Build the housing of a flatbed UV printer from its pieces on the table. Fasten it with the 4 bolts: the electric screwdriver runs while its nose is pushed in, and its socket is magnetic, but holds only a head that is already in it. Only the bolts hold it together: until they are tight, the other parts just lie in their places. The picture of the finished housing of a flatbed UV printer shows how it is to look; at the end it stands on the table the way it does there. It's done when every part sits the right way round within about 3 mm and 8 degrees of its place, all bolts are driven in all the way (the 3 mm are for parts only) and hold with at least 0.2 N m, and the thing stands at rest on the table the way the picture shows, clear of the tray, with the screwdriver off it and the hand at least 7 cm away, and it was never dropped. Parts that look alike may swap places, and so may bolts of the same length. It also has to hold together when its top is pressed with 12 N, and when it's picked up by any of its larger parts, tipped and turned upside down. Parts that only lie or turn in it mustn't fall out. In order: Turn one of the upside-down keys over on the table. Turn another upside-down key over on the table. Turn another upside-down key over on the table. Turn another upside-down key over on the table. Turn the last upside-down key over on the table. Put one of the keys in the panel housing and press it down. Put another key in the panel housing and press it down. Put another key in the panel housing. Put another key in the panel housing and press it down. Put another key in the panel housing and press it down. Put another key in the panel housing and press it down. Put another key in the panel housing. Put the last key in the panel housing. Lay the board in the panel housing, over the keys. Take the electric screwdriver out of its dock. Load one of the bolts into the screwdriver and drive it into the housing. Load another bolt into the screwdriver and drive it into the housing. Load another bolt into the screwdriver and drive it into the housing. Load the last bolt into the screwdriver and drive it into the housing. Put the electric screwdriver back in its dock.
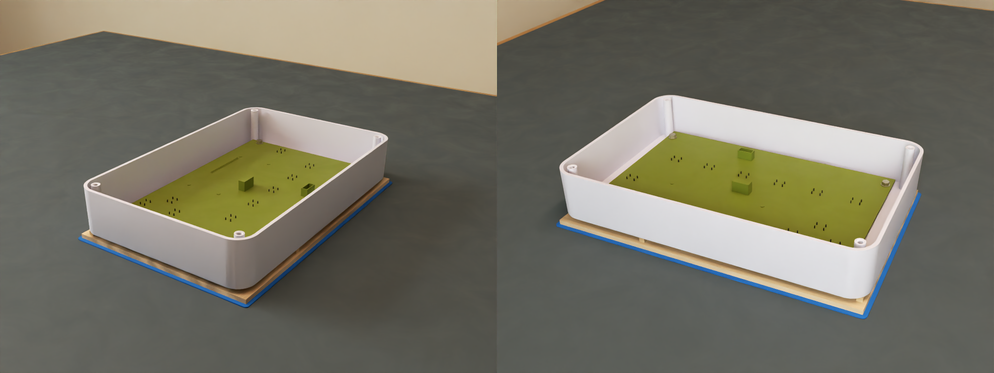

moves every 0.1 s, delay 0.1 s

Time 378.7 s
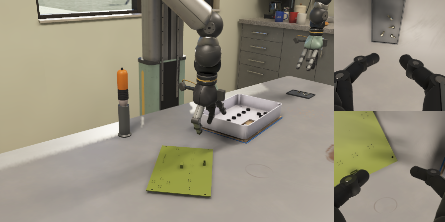C521 R527608490501599510544490589054t500464633i523600632m500535636r477603629e474484497 L669596646500600500566500575029t500524645i523397629m500478646r477398629e645478700

R472502462501483498500t500506496e488505502
R472502462501484498500t500505498m500493498
R473504465501485498500t500504500
R480507473500488498500t500504501m500495500
R486512482500492499500t500505501m500495500e505515503
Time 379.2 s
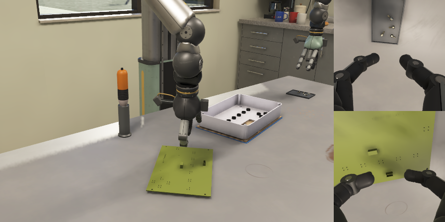C521 R514610472502599513519487597038t500471628i523600632m500527631r477603629e470485497 L669596646500600500566500575029t500524645i523397629m500478646r477398629e645478700

R494515493m500498500
R498514499t500506499i500502498m500495498r500498501
R499507500t500510496i500499500m500487493r500496504
Rt500515493i500496503m500480488r500494505
Rt500513494i500495504m500483491r500494505
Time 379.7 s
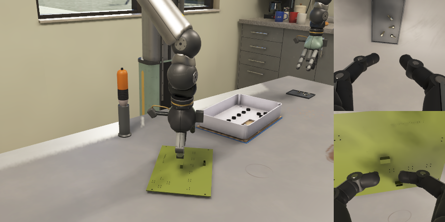C521 R511616468502599513514487598013t500482626i523596635m500513625r477599632e472491499 L669596646500600500566500575029t500524645i523397629m500478646r477398629e645478700

Rt500495503i500504497m500508506r500503497
Ri500506495
Rm500514508r500506495
Ri500504497
hold
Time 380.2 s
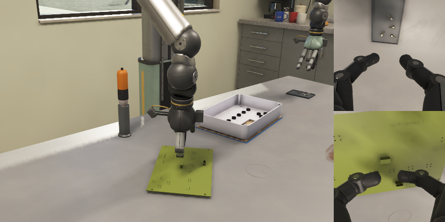C521 R511616468502599513514487598024t500478629i523597634m500520630r477603629e472491499 L669596646500600500566500575029t500524645i523397629m500478646r477398629e645478700

Ri500504497
Ri500504496
hold
Ri500503497
Ri500503498
hold
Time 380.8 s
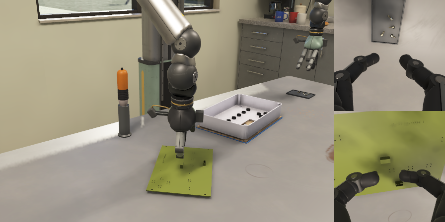C521 R511616468502599513514487598026t500477629i523599632m500521630r477603629e472491499 L669596646500600500566500575029t500524645i523397629m500478646r477398629e645478700

Ri500503497
R499501501
R500507501
R500514500
R499517500
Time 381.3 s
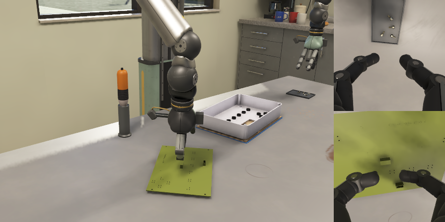C521 R512619468502599513514487598026t500477629i523602629m500521630r477603629e474494499 L669596646500600500566500575029t500524645i523397629m500478646r477398629e645478700

R499517500
R500514500
R499511501
R499509501
R498508501
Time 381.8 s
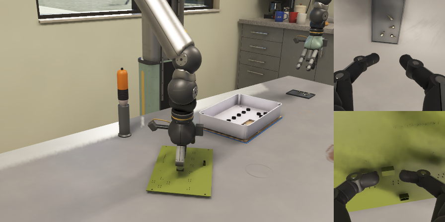C521 R512626468502599513514487598026t500477629i523603629m500521630r477603629e478499501 L669596646500600500566500575029t500524645i523397629m500478646r477398629e645478700

R499504500
R499501501
hold
Rt500502500m500498500
Rt500505500m500495500
hold
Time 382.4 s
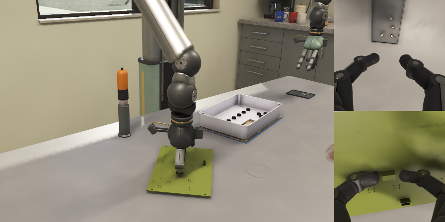C521 R512628468502599513514487598026t500477629i523603629m500521630r477603629e479501501 L669596646500600500566500575029t500524645i523397629m500478646r477398629e645478700

Rt500504500m500495500
Rt500503500m500495500
Rt500503500m500495500
Rt500499499m500498499
Rt500501498i500496503m500495497r500496503
Rt500504497i500494505m500491494r500494505
Rt500505497i500494505r500494505
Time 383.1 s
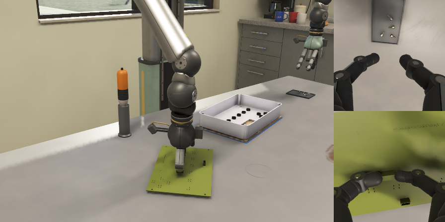C521 R511628468502599513514487598015t500481629i523602630m500514631r477602630e479501501 L669596646500600500566500575029t500524645i523397629m500478646r477398629e645478700

Rt500507498i500494505m500491496r500494505
Ri500494505r500494505
Ri500493505r500493505
Rt500506497i500493504r500493504
R500499501i500493504m500490495r500494504
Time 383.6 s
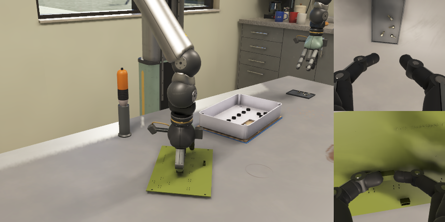C521 R511628468502599513514487598013t500483629i523591638m500513630r477591638e479501501 L669596646500600500566500575029t500524645i523397629m500478646r477398629e645478700

Ri500493504r500493504
R499498500i500493504r500493504
R499496500i500493504r500495502
R499494500r500496502
R499490501i500496502r500496502
